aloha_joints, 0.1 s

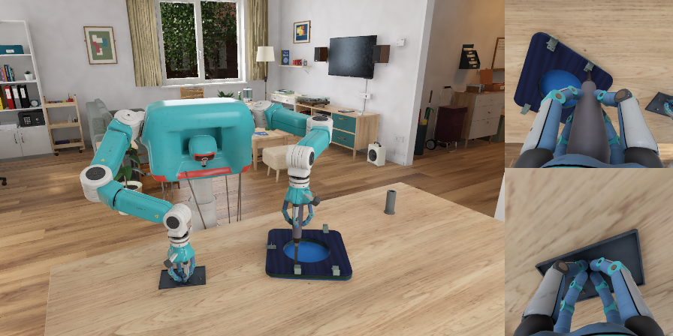R joints 60 32 -75 81 68 -75 -134, 469 -148 16, 0 0 -100, -97 -26 0, 10, tips 0 -11 123, 12 0 123, 0 12 123, -11 0 123. L joints 78 42 -71 71 -92 87 9, 559 210 196, -2 -1 -100, 82 -57 -1, 22, tips 0 17 122, 18 0 122, 0 -18 122, -17 0 122. Torso joints 476. Base. Camera 1446 -210 703, -91 28 -32, 30 95 -2
[1.370, 0.728, -1.244, 1.240, -1.609, 1.518, 0.163, 0.17, 0.000, 0.017, 0.122, 0.018, 0.000, 0.122, 0.000, -0.018, 0.122, -0.017, 0.000, 0.122, 1.046, 0.565, -1.313, 1.408, 1.188, -1.312, -2.341, 0.08, 0.000, -0.011, 0.123, 0.012, 0.000, 0.123, 0.000, 0.012, 0.123, -0.011, 0.000, 0.123, 0.476, 0.000, 0.000, 0.000]

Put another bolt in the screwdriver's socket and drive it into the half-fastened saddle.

[1.372, 0.728, -1.244, 1.241, -1.608, 1.521, 0.164, 0.06, -0.001, -0.013, 0.099, -0.023, -0.003, 0.084, -0.002, 0.025, 0.080, 0.026, -0.003, 0.079, 1.045, 0.565, -1.314, 1.408, 1.188, -1.311, -2.341, 0.01, 0.000, -0.006, 0.123, 0.007, 0.000, 0.123, 0.000, 0.007, 0.123, -0.007, 0.000, 0.123, 0.476, 0.000, 0.000, 0.000]
